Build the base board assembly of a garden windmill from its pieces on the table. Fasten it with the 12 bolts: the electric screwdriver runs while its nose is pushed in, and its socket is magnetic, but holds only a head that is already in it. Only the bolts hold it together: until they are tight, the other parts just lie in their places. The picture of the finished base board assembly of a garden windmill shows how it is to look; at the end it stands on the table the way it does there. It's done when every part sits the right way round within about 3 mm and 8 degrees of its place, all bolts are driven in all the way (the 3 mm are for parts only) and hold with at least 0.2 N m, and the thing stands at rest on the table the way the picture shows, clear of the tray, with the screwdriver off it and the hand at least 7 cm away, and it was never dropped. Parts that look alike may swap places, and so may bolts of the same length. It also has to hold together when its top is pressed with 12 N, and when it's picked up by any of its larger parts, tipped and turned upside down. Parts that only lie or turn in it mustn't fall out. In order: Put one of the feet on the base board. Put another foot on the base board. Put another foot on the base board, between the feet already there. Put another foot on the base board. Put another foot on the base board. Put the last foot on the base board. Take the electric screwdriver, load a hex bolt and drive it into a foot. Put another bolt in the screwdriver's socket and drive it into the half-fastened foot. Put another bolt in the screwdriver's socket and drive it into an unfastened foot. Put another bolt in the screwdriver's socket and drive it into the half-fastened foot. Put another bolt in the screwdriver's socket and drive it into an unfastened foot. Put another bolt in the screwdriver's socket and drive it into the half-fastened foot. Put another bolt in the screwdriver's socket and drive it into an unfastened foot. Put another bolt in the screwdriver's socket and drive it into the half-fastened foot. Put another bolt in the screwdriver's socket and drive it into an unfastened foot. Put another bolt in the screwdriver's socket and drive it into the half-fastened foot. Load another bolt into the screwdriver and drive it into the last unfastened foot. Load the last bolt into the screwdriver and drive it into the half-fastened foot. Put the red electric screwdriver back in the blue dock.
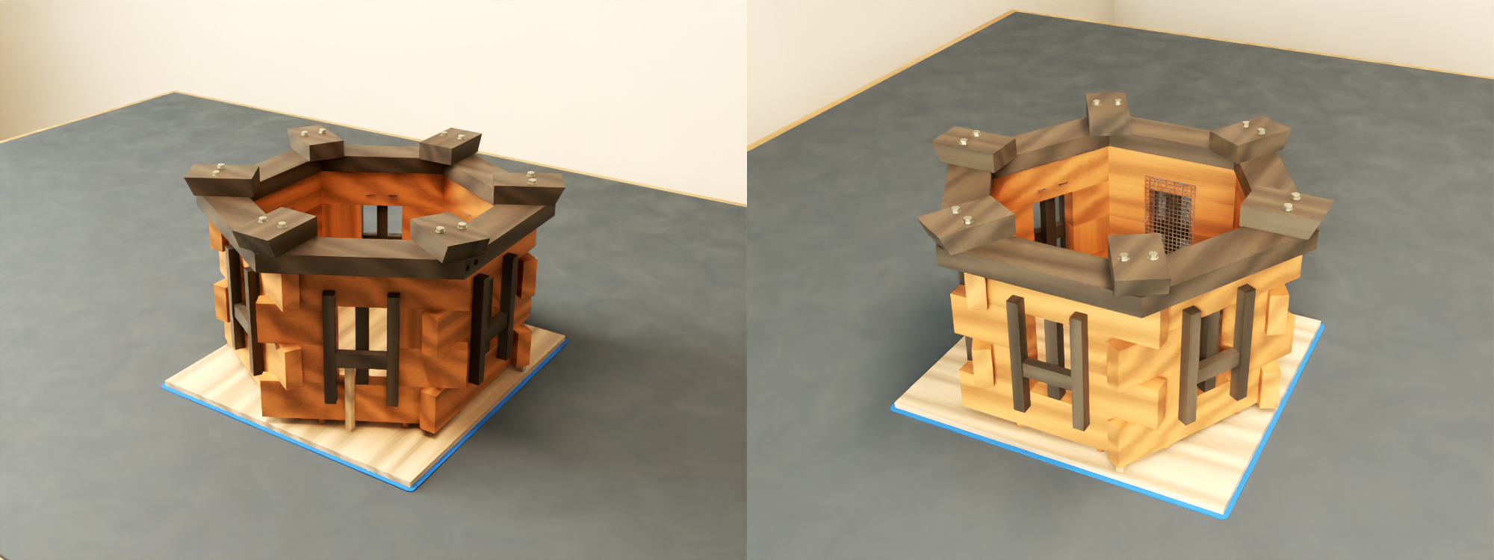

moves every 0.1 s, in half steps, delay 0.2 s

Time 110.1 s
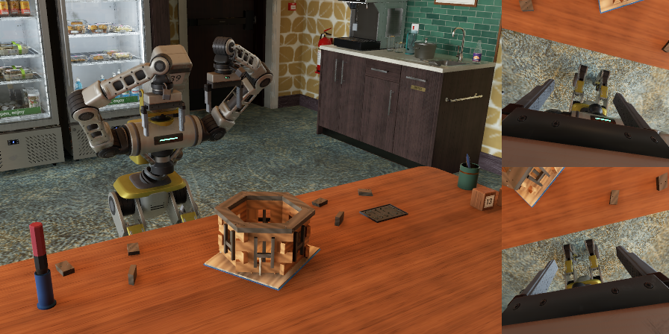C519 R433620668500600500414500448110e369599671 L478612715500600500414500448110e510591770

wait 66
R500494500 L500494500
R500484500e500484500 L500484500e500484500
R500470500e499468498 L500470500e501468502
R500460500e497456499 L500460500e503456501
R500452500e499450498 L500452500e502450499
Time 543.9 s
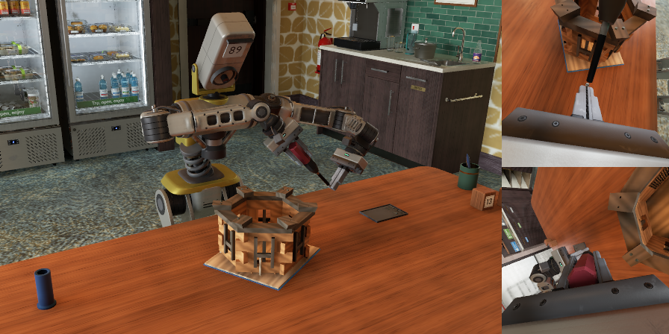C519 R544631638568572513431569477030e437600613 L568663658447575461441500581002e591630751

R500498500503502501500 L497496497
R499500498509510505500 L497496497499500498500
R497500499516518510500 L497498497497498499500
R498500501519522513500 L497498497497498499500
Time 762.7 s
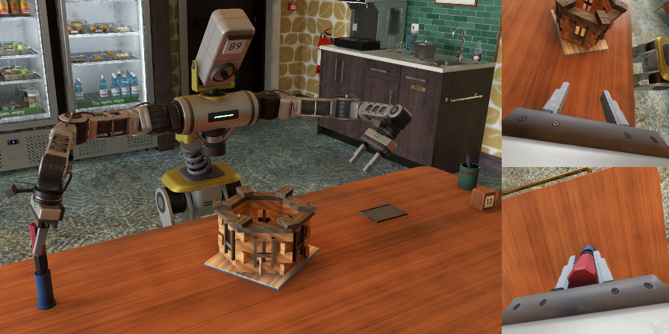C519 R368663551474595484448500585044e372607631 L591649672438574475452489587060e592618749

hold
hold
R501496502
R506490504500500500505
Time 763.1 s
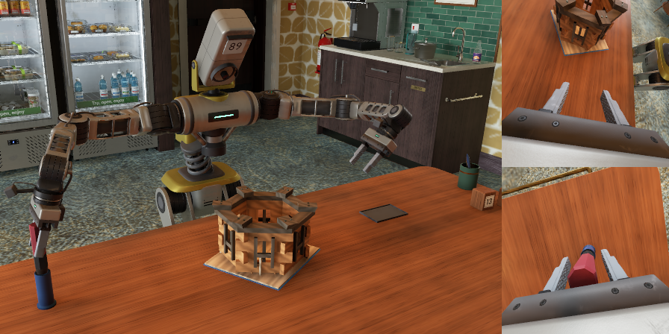C519 R368663551474595484448500585058e372607631 L591649672438574475452489587060e592618749

R515482509
R525472515
R532462523500500500503
R540454526
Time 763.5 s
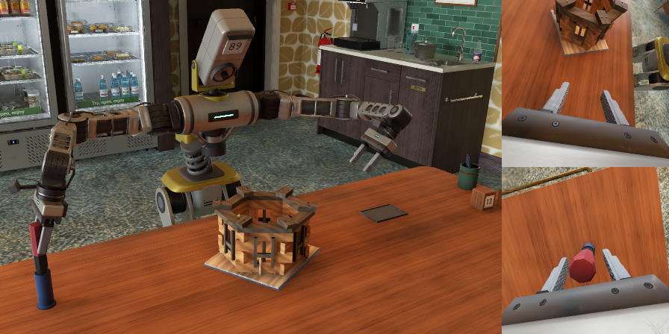C519 R370660553474595484448500585063e371607632 L591649672438574475452489587060e592618749

R540452526502500499503
R537456523
R530466517
R520476511
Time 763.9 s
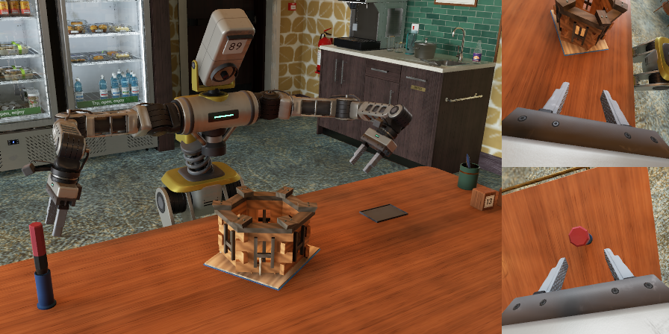C519 R379650558474595484448500585069e369606634 L591649672438574475452489587060e592618749

R512486508
hold
R500500500500500500504
hold
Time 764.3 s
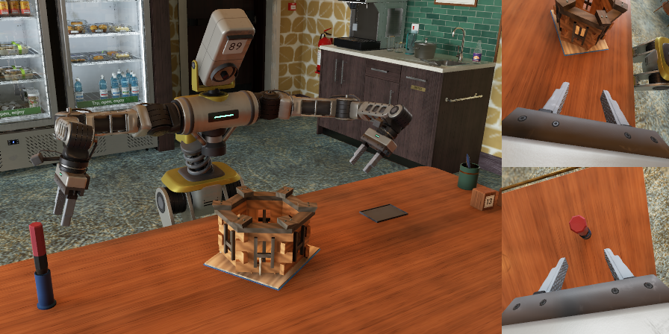C519 R383646560474595484448500585069e369605634 L591649672438574475452489587060e592618749

hold
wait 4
R502500499500500500503
hold
R500500500500500500496
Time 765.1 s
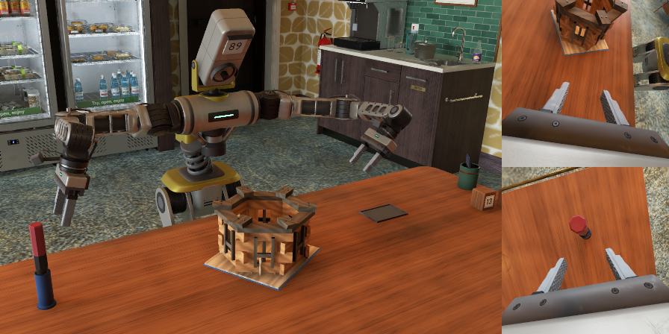C519 R383646560474595484448500585073e369605634 L591649672438574475452489587060e592618749

hold
hold
hold
hold
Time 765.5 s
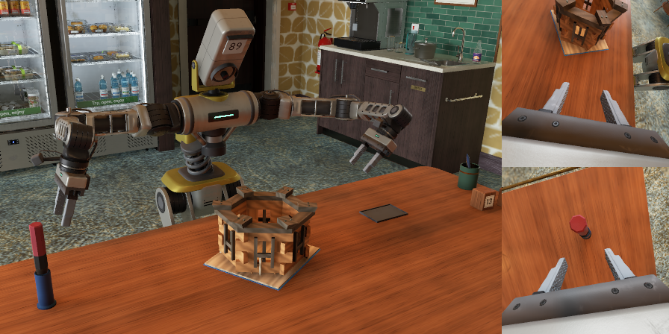C519 R383646560474595484448500585070e369605634 L591649672438574475452489587060e592618749

hold
hold
hold
hold
